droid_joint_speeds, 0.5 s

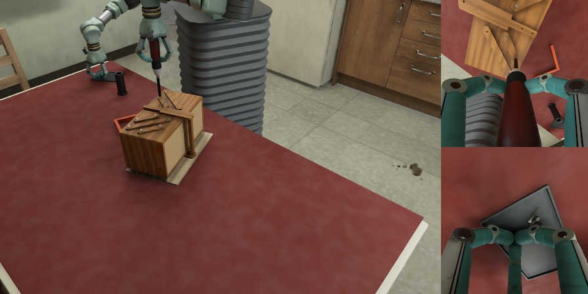R joints 67 28 -89 63 -129 86 13, 581 -223 7, 0 0 -100, -100 1 0, 3, tips 0 -10 131, 8 4 132, -8 5 131. L joints 116 71 -105 114 -120 118 12, 406 392 319, 1 2 -100, 99 17 2, 25, tips 0 23 132, 18 -9 131, -17 -8 131. Torso joints 401. Base. Camera 634 1547 835, -29 -74 -61, -93 37 -1

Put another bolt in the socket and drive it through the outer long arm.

[0.09, 0.10, -0.06, 0.19, 0.08, -0.02, -0.44, 0.92, 0.000, -0.003, 0.001, 0.005, 0.002, 0.002, -0.004, 0.003, 0.002, 0.00, 0.00, 0.00, 0.00, 0.00, 0.00, 0.00, 0.93, 0.000, 0.000, 0.000, 0.000, 0.000, 0.000, 0.000, 0.000, 0.000, 0.000, 0.000, 0.000, 0.000]
